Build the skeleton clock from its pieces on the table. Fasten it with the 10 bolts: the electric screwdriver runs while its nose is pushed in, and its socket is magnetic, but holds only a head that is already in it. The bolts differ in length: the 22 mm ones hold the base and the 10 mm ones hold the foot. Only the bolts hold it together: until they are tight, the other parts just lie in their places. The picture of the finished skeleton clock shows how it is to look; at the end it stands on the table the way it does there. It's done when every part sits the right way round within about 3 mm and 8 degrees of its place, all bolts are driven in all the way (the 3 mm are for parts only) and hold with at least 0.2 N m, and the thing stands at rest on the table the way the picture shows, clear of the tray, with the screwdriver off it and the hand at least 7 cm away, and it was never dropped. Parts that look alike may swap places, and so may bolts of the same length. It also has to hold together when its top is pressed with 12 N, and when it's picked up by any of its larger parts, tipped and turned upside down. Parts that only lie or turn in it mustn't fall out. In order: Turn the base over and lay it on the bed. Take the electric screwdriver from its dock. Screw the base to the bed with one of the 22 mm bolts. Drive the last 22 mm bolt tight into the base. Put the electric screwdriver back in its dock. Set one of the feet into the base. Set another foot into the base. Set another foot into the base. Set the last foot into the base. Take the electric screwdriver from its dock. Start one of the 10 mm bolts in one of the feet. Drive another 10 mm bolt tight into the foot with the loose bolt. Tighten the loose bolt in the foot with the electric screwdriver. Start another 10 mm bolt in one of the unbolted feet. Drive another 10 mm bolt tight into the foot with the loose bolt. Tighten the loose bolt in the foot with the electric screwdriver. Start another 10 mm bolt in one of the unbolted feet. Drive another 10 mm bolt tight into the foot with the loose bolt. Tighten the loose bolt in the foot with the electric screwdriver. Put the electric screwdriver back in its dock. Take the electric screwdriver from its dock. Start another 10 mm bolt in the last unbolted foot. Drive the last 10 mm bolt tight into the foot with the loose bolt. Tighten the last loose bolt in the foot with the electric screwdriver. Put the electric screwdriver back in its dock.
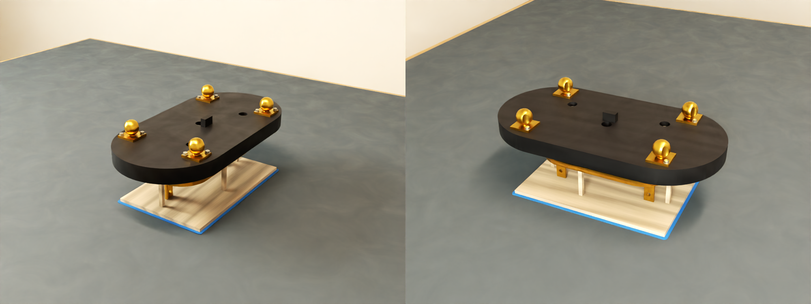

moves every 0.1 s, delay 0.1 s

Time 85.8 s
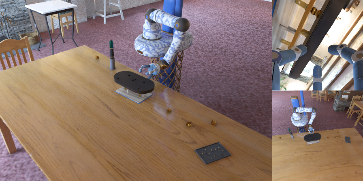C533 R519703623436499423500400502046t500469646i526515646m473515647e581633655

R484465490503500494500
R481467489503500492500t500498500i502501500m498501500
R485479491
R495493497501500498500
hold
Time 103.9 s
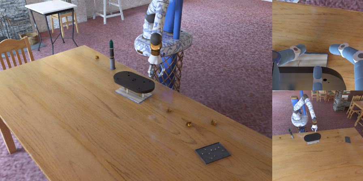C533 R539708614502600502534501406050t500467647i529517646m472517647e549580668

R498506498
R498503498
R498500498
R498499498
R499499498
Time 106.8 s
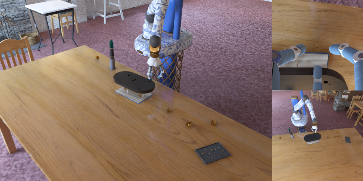C533 R537710612502600502534501406049t500467647i529517646m473516646e548582666

hold
Rm497501500
hold
Rm496501501
hold
hold
Rm496501501
hold
Rm495501501
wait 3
Rm494501501
hold
Rm494501502
R499500500m494501502
hold
Rm494501501
hold
R498501499m493501501
R498501498
hold
Rm494502501
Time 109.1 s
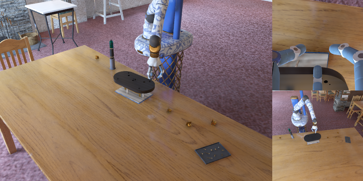C533 R537710612502600502534501406050t500467647i529517646m472516647e548582665

Rm498502500
hold
hold
Rm498502500
Rm498503500
hold
hold
Rm499503501
hold
hold
hold
Rm498503501
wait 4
Rm498503501
Rm498503502
hold
R500500499
hold
R499501499m498502500
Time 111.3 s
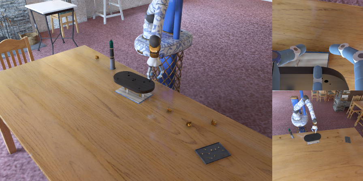C533 R537710612502600502534501406050t500467647i529517646m472517648e548582665

R499501499m498501500
Rm498500500
Rm498500500
hold
hold
hold
Rm497500500
hold
hold
Rm497500500
hold
Rm497500500
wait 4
Rm498500501
hold
hold
R499500500
hold
hold
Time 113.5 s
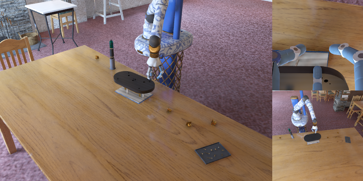C533 R536710612502600502534501406050t500467647i529517646m472516646e548582665

R499500500m497501501
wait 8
Rm496502501
hold
hold
hold
hold
hold
hold
Rm495502501
hold
hold
hold
R499500499
R499500498
Rm496501500
R499502499
hold
Rm496502501
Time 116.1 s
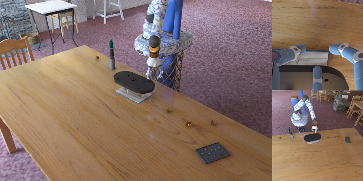C533 R536710611502600502534501406050t500467647i529517646m472516646e547583665

hold
Rm496503502
hold
hold
Rm495503502
hold
hold
hold
hold
Rm495504501
hold
hold
hold
Rm494504502
hold
hold
hold
hold
hold
hold
hold
hold
hold
hold
Rm494504501
hold
hold
Rm493505501
hold
hold
Rm494504502
hold
hold
Rm494503502
hold
hold
hold
hold
hold
hold
hold
hold
Rm494503502
hold
hold
hold
Rm494502501
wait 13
Rm495502501
hold
hold
hold
R499501500
hold
R499501499
Rm494502501
hold
hold
hold
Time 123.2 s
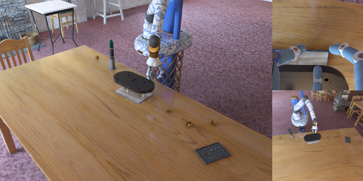C533 R536710611502600502534501406050t500467647i529517646m471516647e547583665

hold
hold
hold
hold
Rm493503501
hold
hold
hold
hold
hold
hold
hold
hold
hold
hold
Rm492503502
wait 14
R498500499
R498500498
hold
hold
Rm494502501
Rm496502500
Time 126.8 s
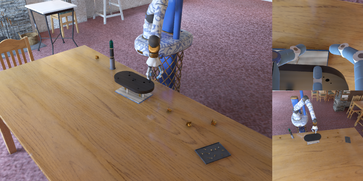C533 R536710611502600502534501406051t500467647i529517646m471517647e547583665

Rm498501500
Rm499501500
hold
Rm499501501
hold
hold
Rm499500501
hold
hold
hold
hold
hold
Rm498501500
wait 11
Rm497501500
hold
hold
Rm497502501
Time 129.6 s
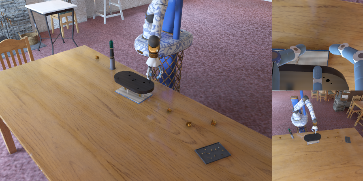C533 R536710611502600502534501406050t500467647i529517646m471517646e547583665

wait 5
R500500500
R501499501
R503498503
R504497505m499501500
R504493504m501499500
R502487504i501500500
R499484504500502501500
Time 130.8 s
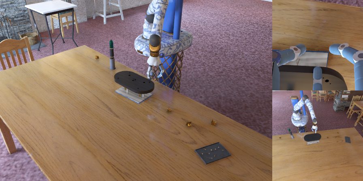C533 R537708612502600502534501406052t500467647i529517646m469518647e548581667

R496483504499505501500t500498500i502501500m500500499
R488487505497512502500m499501500
R479492507494520504500
R473495508493525505500t500497500i503502500m497502500
R469497510492527505500t500498500i501501500m499501500
